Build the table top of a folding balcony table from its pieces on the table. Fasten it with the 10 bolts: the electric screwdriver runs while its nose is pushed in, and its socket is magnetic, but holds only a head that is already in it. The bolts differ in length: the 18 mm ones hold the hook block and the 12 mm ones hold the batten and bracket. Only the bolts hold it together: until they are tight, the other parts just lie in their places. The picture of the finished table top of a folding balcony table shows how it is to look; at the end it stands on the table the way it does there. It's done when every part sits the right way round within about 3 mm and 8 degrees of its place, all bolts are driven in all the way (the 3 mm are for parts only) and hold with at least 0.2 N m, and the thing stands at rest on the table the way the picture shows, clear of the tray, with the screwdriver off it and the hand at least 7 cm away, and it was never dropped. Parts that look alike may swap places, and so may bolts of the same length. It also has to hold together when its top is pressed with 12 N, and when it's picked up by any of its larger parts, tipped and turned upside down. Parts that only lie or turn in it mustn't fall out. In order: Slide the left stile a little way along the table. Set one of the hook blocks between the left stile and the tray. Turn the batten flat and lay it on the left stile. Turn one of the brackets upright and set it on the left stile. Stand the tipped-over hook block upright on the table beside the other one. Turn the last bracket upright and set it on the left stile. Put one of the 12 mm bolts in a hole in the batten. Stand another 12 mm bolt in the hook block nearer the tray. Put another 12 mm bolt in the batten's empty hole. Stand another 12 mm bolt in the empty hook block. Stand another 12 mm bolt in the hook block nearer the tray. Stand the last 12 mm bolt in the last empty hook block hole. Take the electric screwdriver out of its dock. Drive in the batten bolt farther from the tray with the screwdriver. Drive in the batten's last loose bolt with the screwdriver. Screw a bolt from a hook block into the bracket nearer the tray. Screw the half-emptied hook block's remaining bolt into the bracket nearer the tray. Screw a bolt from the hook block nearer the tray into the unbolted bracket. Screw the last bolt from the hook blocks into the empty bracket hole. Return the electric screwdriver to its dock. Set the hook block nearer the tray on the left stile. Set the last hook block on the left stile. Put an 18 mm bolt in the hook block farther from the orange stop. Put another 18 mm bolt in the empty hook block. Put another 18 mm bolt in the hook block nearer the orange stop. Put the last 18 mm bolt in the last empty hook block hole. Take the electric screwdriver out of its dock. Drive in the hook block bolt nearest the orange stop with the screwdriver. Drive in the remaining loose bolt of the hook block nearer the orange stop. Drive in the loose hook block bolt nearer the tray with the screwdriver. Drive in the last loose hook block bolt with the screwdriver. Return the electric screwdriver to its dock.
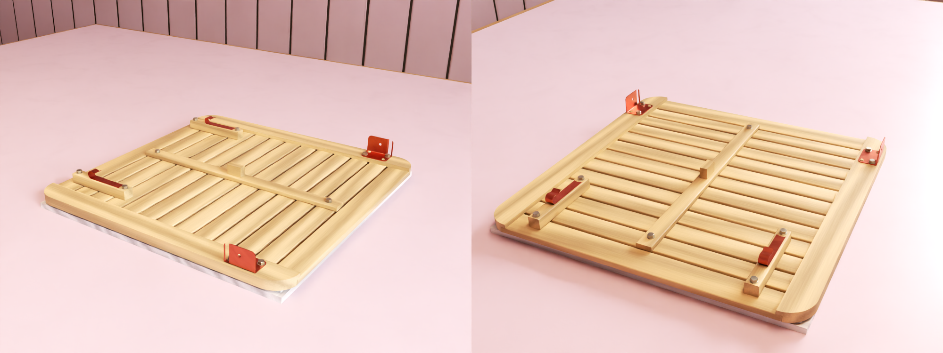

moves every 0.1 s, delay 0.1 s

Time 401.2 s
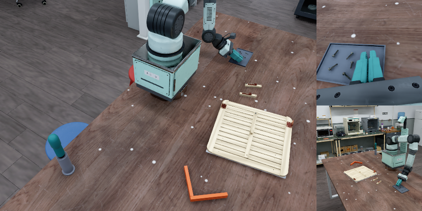C546 R616718547580555477472500404006e556605565

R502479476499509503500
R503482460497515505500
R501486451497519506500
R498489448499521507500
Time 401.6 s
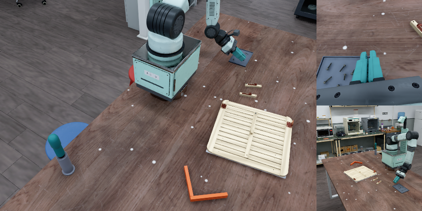C546 R616710536574557466460496408006e558596560

R495491447500522508500
R493493449502523508500
R490494451504524508500
R487494453505524508500
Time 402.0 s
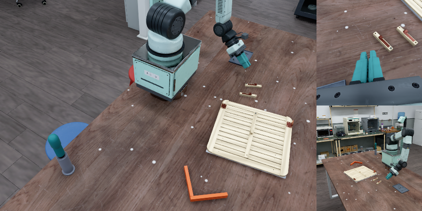C546 R614706514552565445433491426006e566588549

R485494454506525507500
R484495458508526506500
R485495459510527504500
R487496463512527502500
